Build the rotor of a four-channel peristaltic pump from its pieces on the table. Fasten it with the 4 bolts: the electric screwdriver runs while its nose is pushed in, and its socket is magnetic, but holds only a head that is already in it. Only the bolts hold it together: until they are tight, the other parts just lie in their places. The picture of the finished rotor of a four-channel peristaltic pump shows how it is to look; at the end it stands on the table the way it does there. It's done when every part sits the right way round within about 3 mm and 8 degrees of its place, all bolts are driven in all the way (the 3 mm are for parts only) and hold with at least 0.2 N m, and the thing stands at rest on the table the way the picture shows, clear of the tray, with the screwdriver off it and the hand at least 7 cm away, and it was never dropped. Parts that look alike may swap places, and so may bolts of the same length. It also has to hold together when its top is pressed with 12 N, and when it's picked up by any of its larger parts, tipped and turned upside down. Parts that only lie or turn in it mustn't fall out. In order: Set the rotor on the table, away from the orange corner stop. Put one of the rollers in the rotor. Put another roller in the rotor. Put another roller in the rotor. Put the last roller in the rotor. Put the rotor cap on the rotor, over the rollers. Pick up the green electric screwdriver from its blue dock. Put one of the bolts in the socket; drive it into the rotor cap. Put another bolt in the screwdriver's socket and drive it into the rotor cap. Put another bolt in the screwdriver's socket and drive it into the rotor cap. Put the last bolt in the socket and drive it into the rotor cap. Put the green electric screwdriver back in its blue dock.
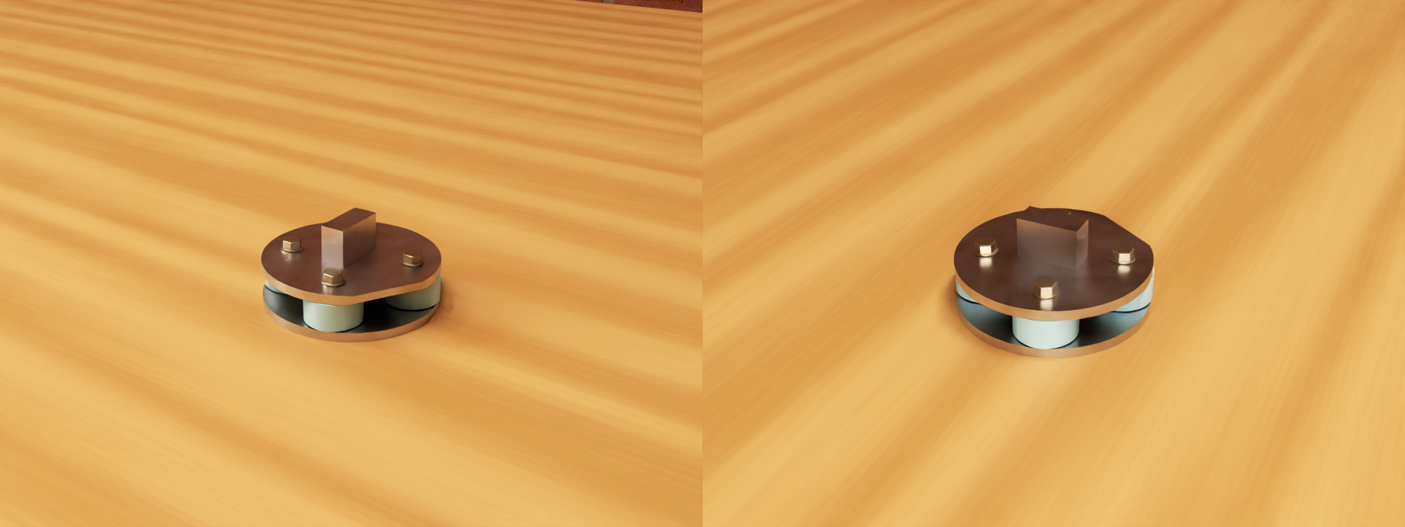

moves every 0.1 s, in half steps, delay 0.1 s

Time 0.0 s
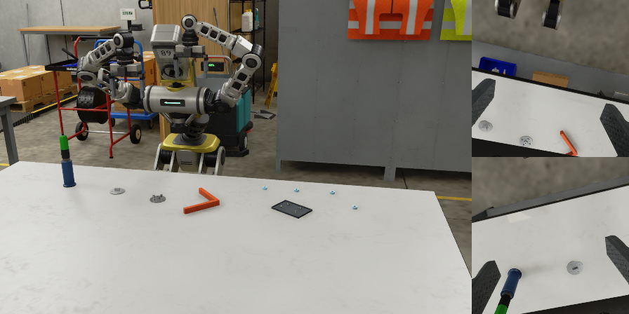C519 R394593714499600500597500477110e344571756 L454579739500600500598500478110e518558743

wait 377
R500502500e494494498 L500502500e505492497
hold
Re490488499 Le508486496
Re488486498 Le510482495
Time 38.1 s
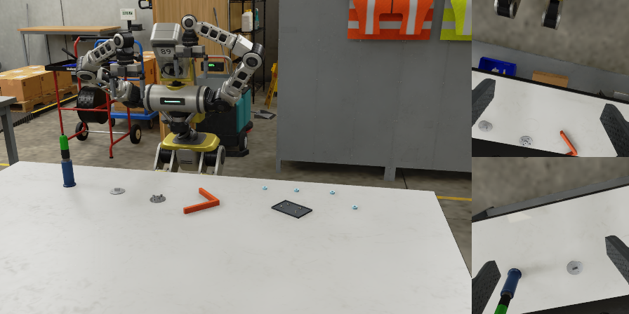C519 R394593714499600500597501477110e343570755 L454579739500600499598500478110e519557742

Re486482498 Le510478495
Re488482498 Le510480495
Re488480498 Le511478493
Re486480498 Le511474493
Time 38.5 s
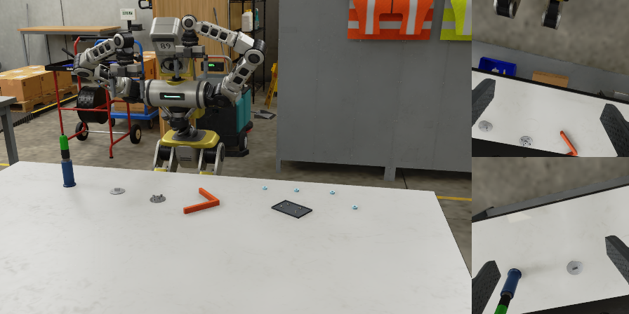C519 R394593714499600500597500477110e341567755 L454579739500600499598500478110e521553741

Re487478496 Le513472494
Re486476498 Le511470493
Re486476498 Le511470493
Re489476496 Le509470492
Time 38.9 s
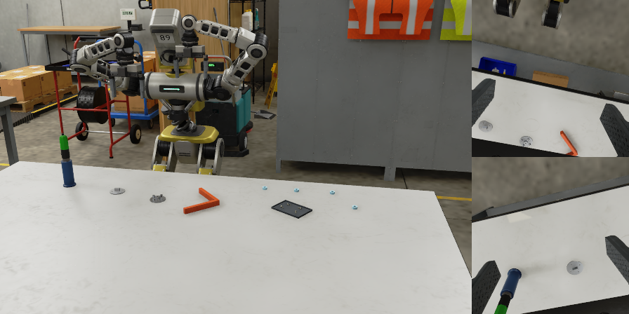C519 R394593714499600500597501477110e337560754 L454579739500600500598500478110e524545740

Re489476496 Le509470492
Re489474496 Le509470492
Re490476497 Le507470492
Re490476497 Le506470494
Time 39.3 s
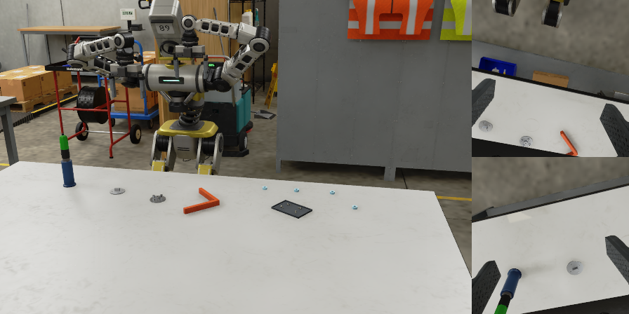C519 R394593714499600500597500477110e335555753 L454579739500600499597500478110e525539738

Re492478498 Le504472493
Re492480498 Le504474493
Re494482498 Le504476493
Le502478494
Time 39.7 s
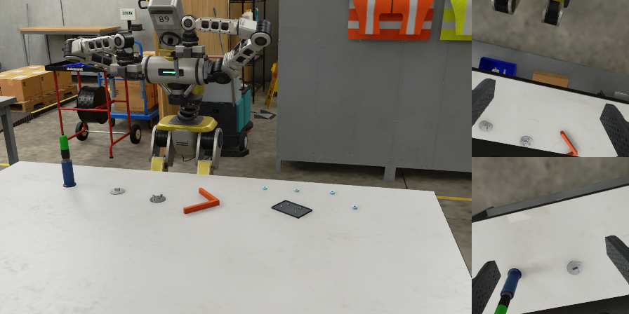C519 R394593714499600500597500477110e334551753 L454579739500600499597500478110e526534737

R500498500 L500498500
Re496488499 Le501484496
hold
hold
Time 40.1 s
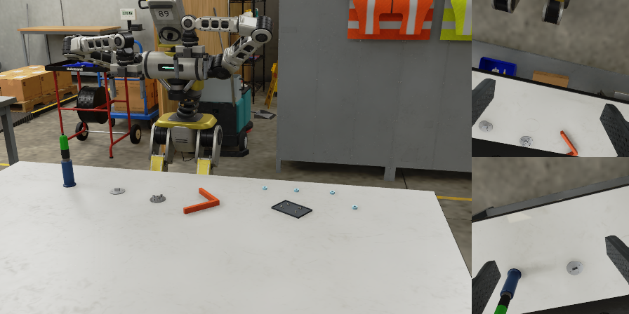C519 R394593714499600500597500477110e333549753 L454579739500600499597500478110e526530736

Le501492498
hold
hold
hold
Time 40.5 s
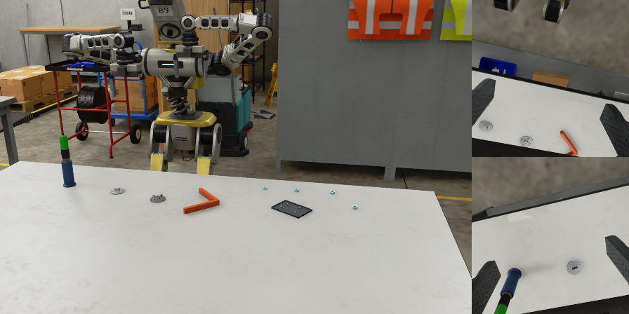C519 R394593714499600500597500477110e333547752 L454579739500600499597500478110e527529735

hold
hold
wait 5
B500500502
R503500499 L502500501 B500500507
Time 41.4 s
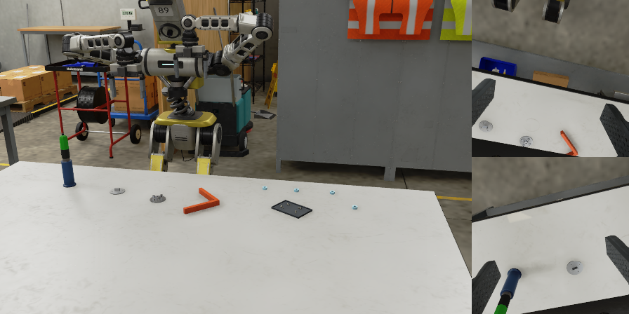C519 R394593714499600500597500477110e333547752 L454579739500600499597500478110e527529735

R510500495500496500500 L508500502500496500500 B500500514
R517500493500494500500 L513498504500494500500 B501500522
R521498492500494500500 L515498505500494500500 B501500530
R524500491500494500500 L515500505500494500500 B501500538
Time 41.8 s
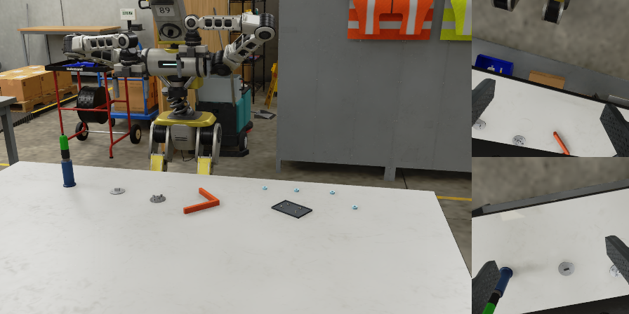C519 R401593711500600500599500484110e339547744 L460579741500600499599500486110e533529742

R523500493500494500500 L516500508500494500500 B502500545
R523500495500494500500 L516500508500494500500 B502500551
R521500494500494500500 L513500506500494500500 B502500556
R520500496500494500500 L510500508500494500500 B502500562
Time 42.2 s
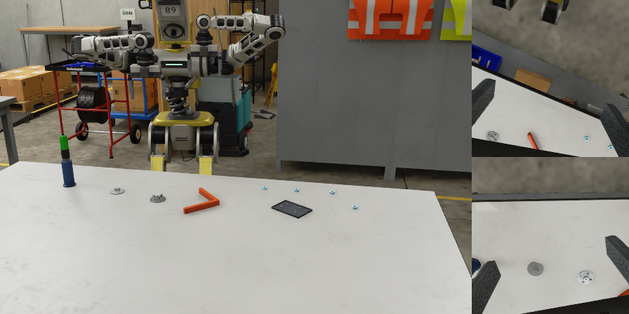C519 R420593706499600500600501503110e354547727 L472579746500600499600500504110e544531760

R517498499498494499500 L510500508500494500500 B502500567
R517500499498494499500 L510500508500494500500 B502500571
R516500501500496500500 L510500508 B502500575
R515500501500496500500 L508500507500496500500 B503500578
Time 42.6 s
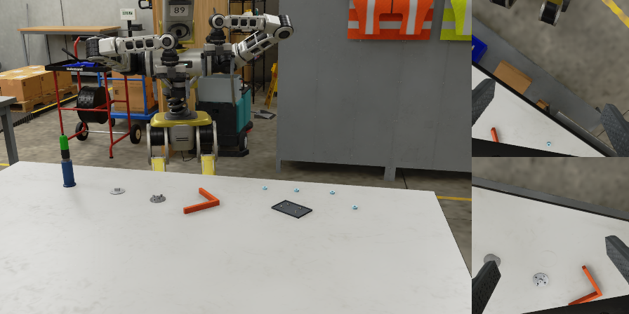C519 R441593704500600499597500525110e370547715 L483579754500600499597501526110e551532778

R512500502 L506500506 B503501581
R508500501500498500500 L503500505500498500500 B503501582
R508500502500498500500 L503500505500498500500 B502500583
B502500583
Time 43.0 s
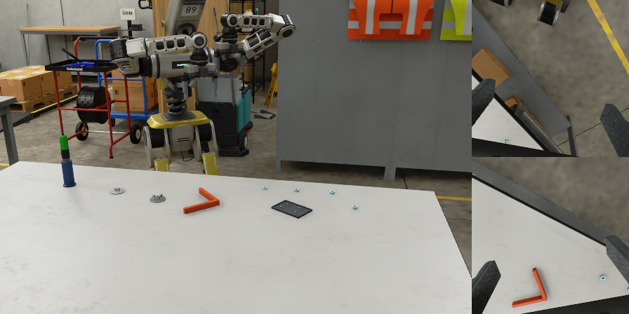C519 R472593709500600499585501552110e404547698 L497579770500600499585501553110e555533816

B503500583
B503500581
R499500497 L499500497 B503500579
R494498498 L499500497 B502500577
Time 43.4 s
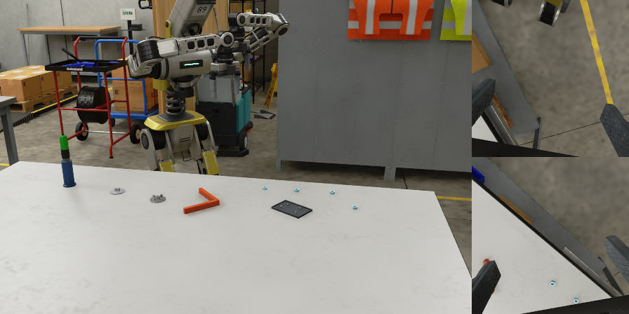C519 R492593719500600499571500570110e425547694 L503579784500600499571501571110e551533837

R493498496500502500500 L499500496500502500500 B502500573
R494500494500504500500 L500500494500504500500 B502500569
R492500491500504500500 L499500491 B502500564
R490500491500504500500 L499500489502504501500 B502500559
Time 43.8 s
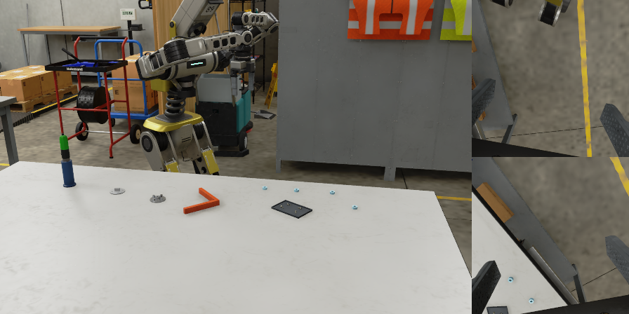C519 R509593732500600499555501583110e449547693 L506579797500600499554501584110e541533860

R487500489500504500500 L499498489502506501500 B502500553
R488500486500504500500 L500498487500506500500 B502500547
R489500484500506500500 L500500487 B502500540
R489500484500506500500 L501500485500506500500 B501500533
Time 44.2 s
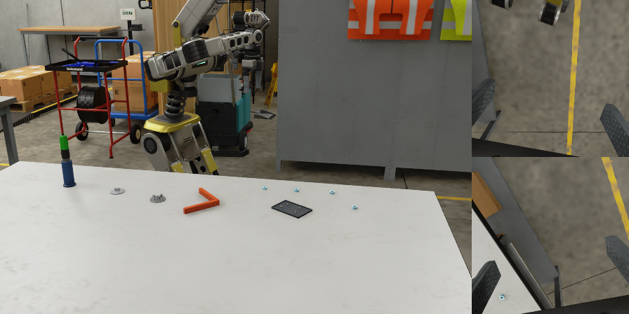C519 R519593742500600499543501591110e467547693 L507579807500600499542501591110e530531876

R487500483500506500500 L501500485500506500500 B501501525
R487500481500506500500 L501500484500506500500 B500501518
R487500481500506500500 L501500484500506500500e501488485 B500500510
R486500479500508500500 L502500482500508500500 B502499504
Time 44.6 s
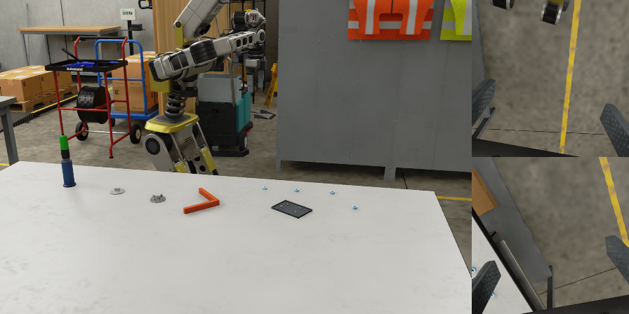C519 R521593744500600499540501592110e471548692 L507579808500600500539501592110e527530878

R485500480500508500500 L499500483501508498500 B509500500
R490502486 L502500488 B521500499
R498502493500502500500 L504500493 B534500500
R502502494 L506502496499502502500 B545500501
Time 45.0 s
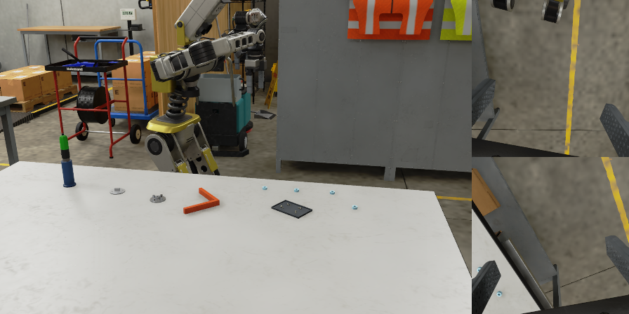C519 R523593738501600499544501590110e475548686 L512579803501600500543500590110e535528871

B553500500
B559500500
R502500501 B562500500
B564500500
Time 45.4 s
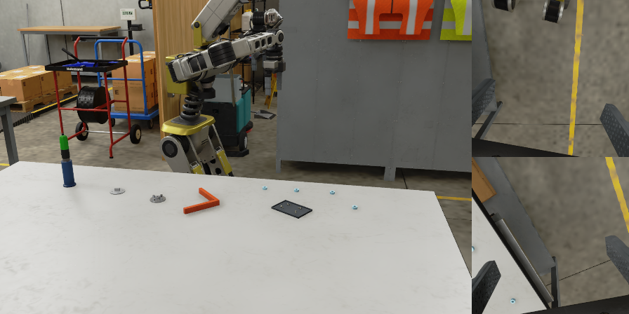C519 R541593729501600499544500590110e491548678 L531579794500600499544500590110e551529863

B563500500
B559500500
B552500500
B544500500
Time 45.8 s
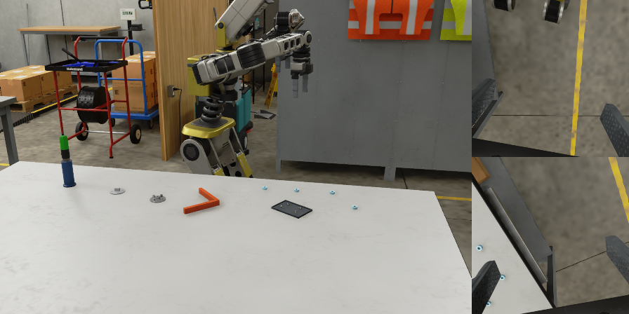C519 R569593716500600499544500590110e521548664 L558579780500600500544500590110e581529849

B534500500
B522500500
B510500500
R496498501e496492501 L496498501 B502500497
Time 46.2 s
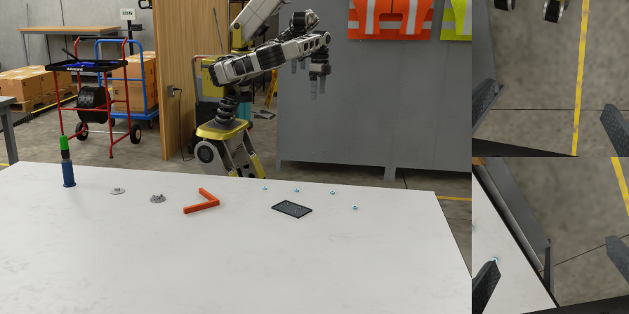C519 R581593710500600499544500590110e530548659 L570579775500600500544500590110e590529844

R495498496500502500500 L497498497 B499500491
R491500489500504500500 L499500491500502500500 B500500483
R489502484500506500500 L501500485500506500500 B501500475
R485500480500506500500 L502500482500508500500 B502500467
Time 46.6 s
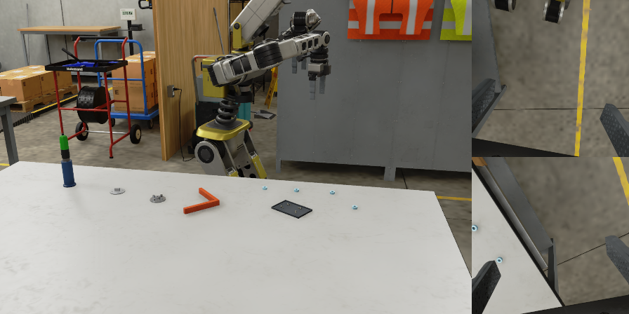C519 R577593706500600499549501587110e522547657 L570579771500600499548500588110e594528838

R483498482500506500500 L499500483500506500500 B502500460
R484500484500508500500 L499500485500506500500 B502500454
R483500486500508500500 L499500485500506500500 B502500448
R483500486500506500500 L499500485500506500500 B502500442
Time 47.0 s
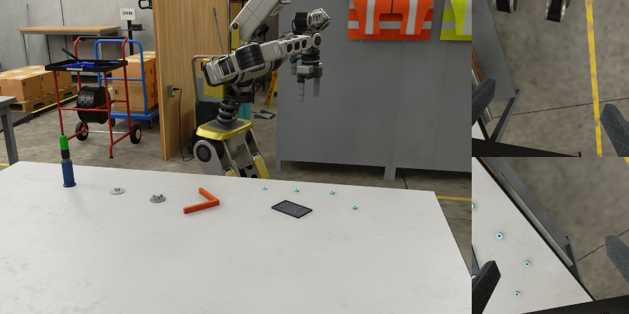C519 R567593695500600499562501579110e509548653 L570579760500600500561500579110e601528825

R483500486500504500500 L496500486500506500500 B502500436
R485500489500504500500 L496500488500506500500 B502500431
R485500493500506500500 L496500488498506499500 B503500427
R485500493 L497500491 B503500424
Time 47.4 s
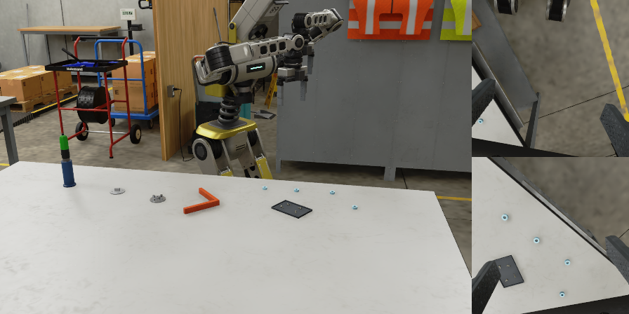C519 R545593679500600499580500560110e475548653 L565579741500600500580500560110e612527794

R487500494500504500500 L496500492500504500500 B502500421
R489500496 L496500494 B502500418
R490498499500502500500 L496500494500502500500 B503499417
L497500495 B503499417
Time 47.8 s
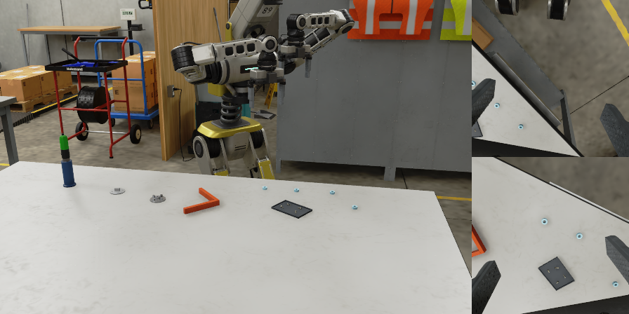C519 R520593670500600499593500536110e445549662 L556579725500600499593500537110e614527764

R498500499 B503500417
L499500502 B503500417
R502500501 L501500503e498494506 B502500419
R503500499 L501500503 B502500422
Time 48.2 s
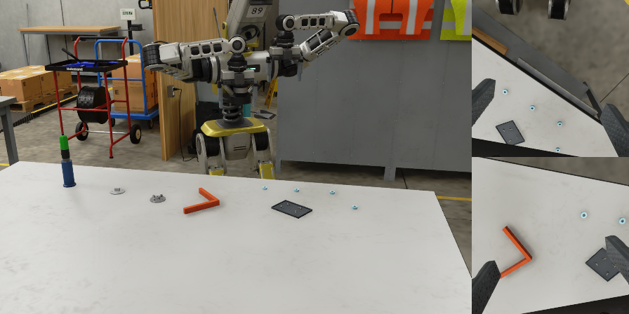C519 R495593667500600499599500511110e421549678 L543579711499600499599501512110e610526735

R504500499 L503500503 B502500425
R509500499500498500500 L505500504500498500500 B503500428
R511500497500496500500 L506500502500496500500 B503500433
R511500497500496500500 L508500502500496500500 B502500438
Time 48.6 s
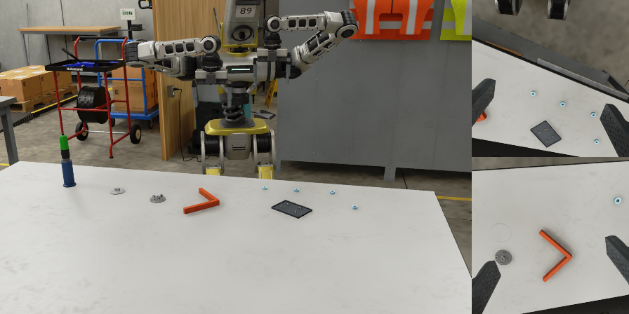C519 R474593670500600499599500489110e405549696 L531579702500600500600500490110e601526712

R514500496500496500500 L511500504500496500500 B501500443
R516500495500496500500 L511500506500496500500 B501500449
R517500493500494500500 L511500506500494500500 B502500456
R518500491500494500500 L513500504500494500500 B502500463
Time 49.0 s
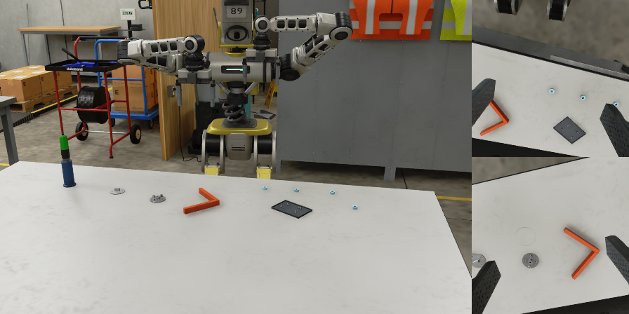C519 R461593674500600499597500476110e397548709 L522579699499600500597500477110e593527698

R520500492500494500500 L516500503500494500500 B501500470
R521500492500494500500 L516500503500494500500 B500500477
R522500490500494500500 L515500505500494500500 B500500485
R521500488500494500500 L515500505500494500500 B501500493
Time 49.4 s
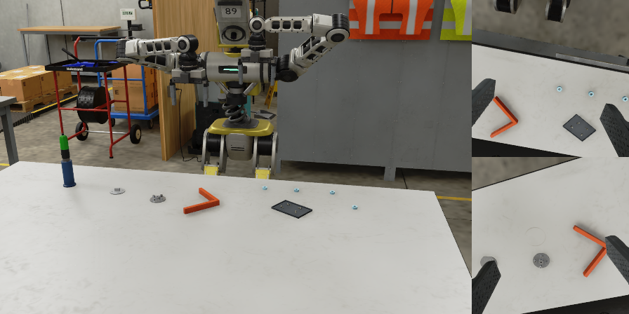C519 R457593676500600499596500473110e397548714 L519579697499600500596501474110e592528693

R520500490500494500500 L516500503500494500500
R518500491500494500500 L514500502500494500500
R512500496500496500500 L510500503
R505500497500498500500 L503500503500498500500
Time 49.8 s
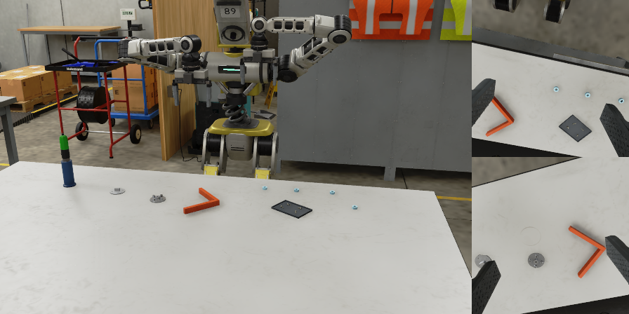C519 R461593674500600500597500476110e399548711 L521579698499600500597501477110e594529693

hold
L500500500
R502500501 L503500499
hold
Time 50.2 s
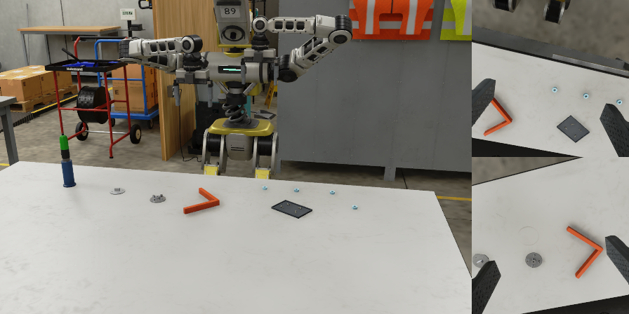C519 R461593673500600500597500477110e400548711 L522579698499600500597501478110e594529694

hold
hold
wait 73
R500502500 L501500498500500500497
R495508496500502500500 L506506494500498500500
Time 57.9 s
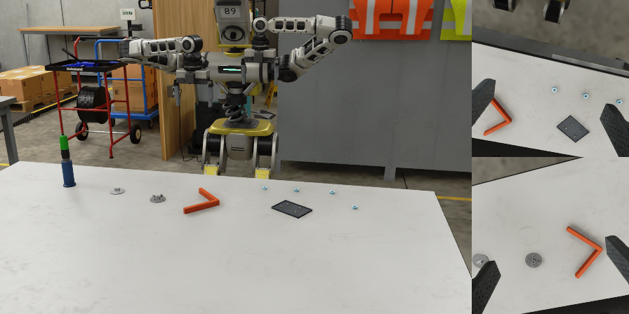C519 R461593673500600500597500477110e400548711 L522579698499600500597501478107e594529694

R490518491500504500495 L513514487500494500491
R483534482500506500500 L526528473500490500500
R475550475500508500495 L536538459500486500488
R468562469500510500500 L546548450500482500500
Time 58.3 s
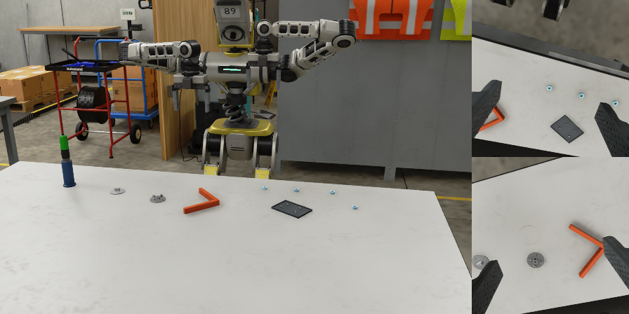C519 R458600670500600500596500473100e398552711 L527584692499600500599501485086e600535694

R466570463500512500495 L552554445500480500489
R462574462500514500500 L555558442498478499500e543550516
R462576462500514500495 L553558442498478499488
R462576462500512500500 L553556442500480500500
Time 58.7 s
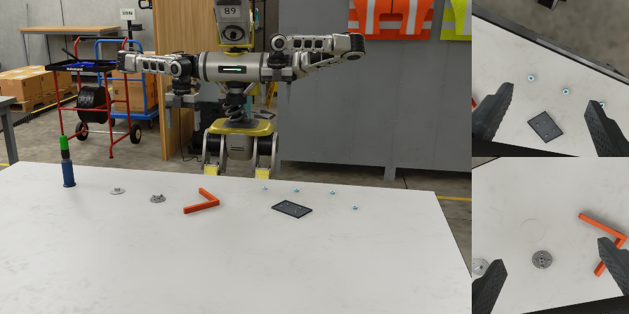C519 R450616662500600500593500463090e396560710 L539597680499600500600501501063e609547697

R464576461498512499495 L555558440500480500488
R464574461497512501500 L555558440499478497500
R462574460499514502495 L553558442499478497490
R462576460500514500500 L551556441498478499500
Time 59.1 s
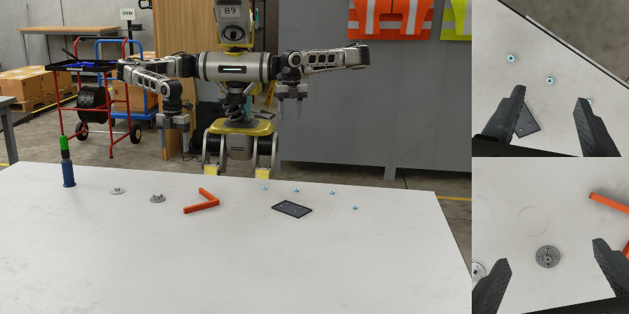C519 R442633653499600500589501455080e397569709 L551609668500600500599500516041e615556700

R462576460500512500495 L551556441498480499494
R464576463500512500500 L551554441498480499500
R464574463497512501496 L551554441500478500500
R467566466497512501500 L553556442500478500500e499508497
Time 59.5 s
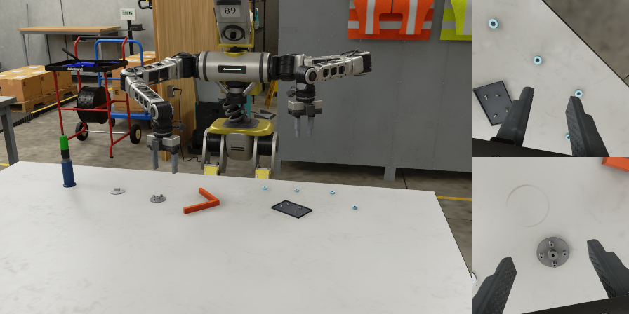C519 R434649645499600500584501446071e401577707 L562622655500600500595500532035e617561702

R471554472500510500500e521524488 L553556442498478499500
R480538479500506500500 L553554442498480499500
R488522486498504499500 L553556442498480499503
R496510494 L553558442498480499500
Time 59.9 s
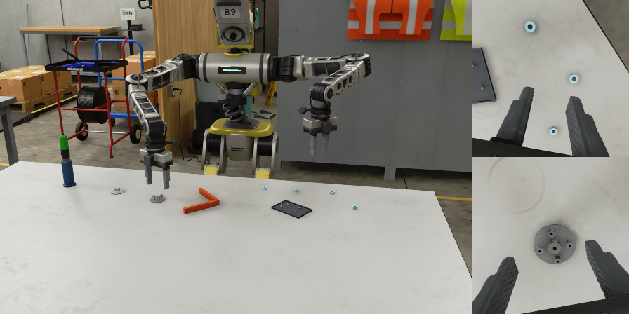C519 R429658640499600501582501442071e404581704 L573633644500600500589500545035e616563700

R497502497500502500503 L555558442498478499496
L555556442500478500500
R500500500499500502497 L553556442500480500500
L549556440498480499500e467516460
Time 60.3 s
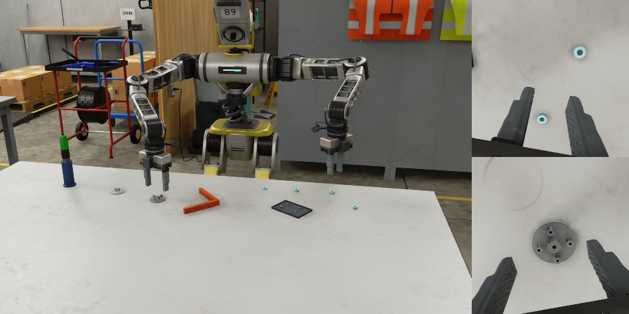C519 R429659640499600500581501441070e405582704 L586647630500600501580499560034e610567692

L548556442498478499500
L545552447497480501500
L538544454497484501500
L526530466498488499500
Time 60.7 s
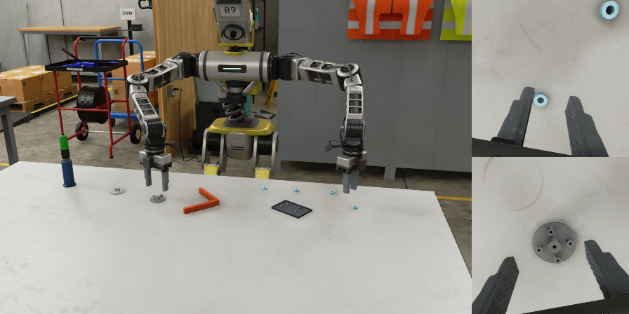C519 R429659640499600500581501441070e405581704 L596658619500600500571500571034e602573684

L516518478
L508508490500498500500
L501502496500498500500
hold
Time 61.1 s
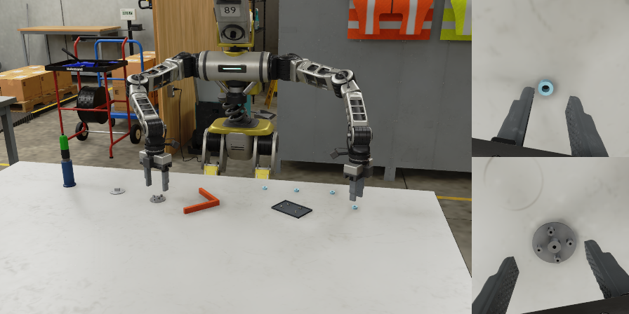C519 R429659640499600500581501441070e405581704 L599660616500600500568499573034e598576681

hold
hold
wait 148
R500500500500500500503
R500504500
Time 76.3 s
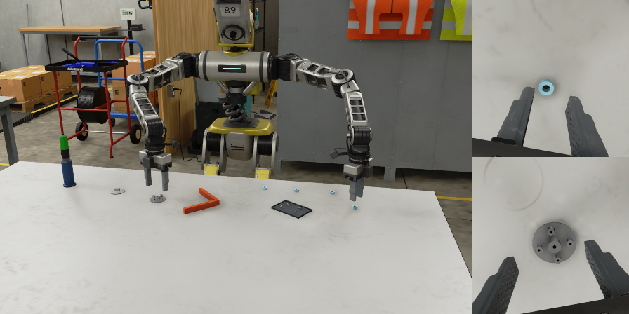C519 R429659640499600500581501441070e405581704 L599660616501600500568499573034e598576681

R501508498501500498491
R501516496
R503522497500500500490
R501526496
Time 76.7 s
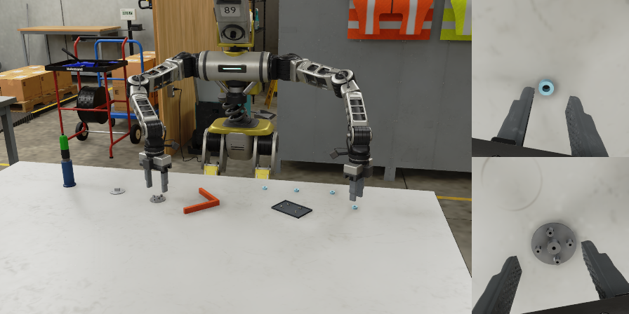C519 R429661639500600501581501441061e407583703 L599660616501600500568499573034e598576681

R501528496
R501526496
R501520498
R499512497
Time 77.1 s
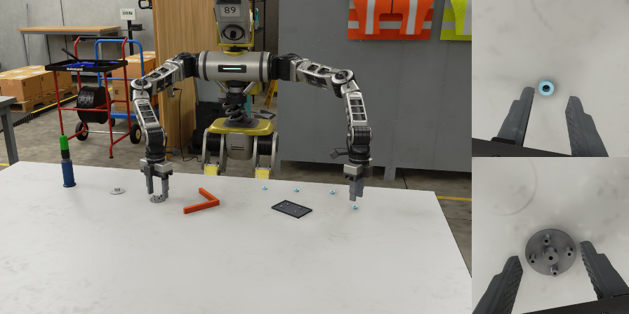C519 R429666639499600501581501441061e409586703 L599660616501600500568499573034e598576681

R498508499498500499503
hold
R500500500500500500496
hold
